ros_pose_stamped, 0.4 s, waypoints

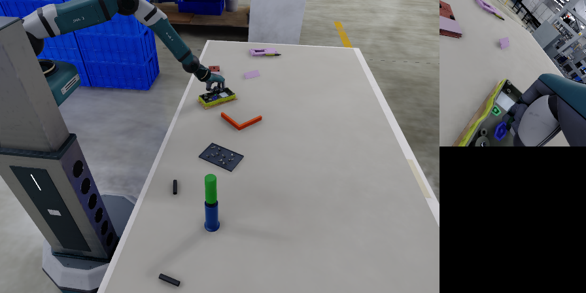R 470 -550 790, 5 -7 -100, 58 -81 9, 0, tips 21 44 80, 18 48 125, 7 44 74. Base. Camera -761 -729 1551, 74 10 -66, 13 -99 0
pose: {position: {x: 0.4701, y: -0.5503, z: 0.7903}, orientation: {x: 0.951, y: 0.304, z: 0.013, w: 0.043}}
gripper: {position: 0.0000}
thumb: {thumb_x: 0.0206, thumb_y: 0.0444, thumb_z: 0.0804}
index: {index_x: 0.0176, index_y: 0.0480, index_z: 0.1247}
middle: {middle_x: 0.0066, middle_y: 0.0435, middle_z: 0.0740}
base: {forward: 0.0000, left: 0.0000, turn_left: 0.000}

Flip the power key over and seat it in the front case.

pose: {position: {x: 0.4650, y: -0.5452, z: 0.7894}, orientation: {x: 0.952, y: 0.304, z: 0.013, w: 0.043}}
gripper: {position: 0.0006}
thumb: {thumb_x: 0.0208, thumb_y: 0.0439, thumb_z: 0.0811}
index: {index_x: 0.0176, index_y: 0.0477, index_z: 0.1248}
middle: {middle_x: 0.0065, middle_y: 0.0435, middle_z: 0.0742}
base: {forward: 0.0001, left: 0.0000, turn_left: 0.001}
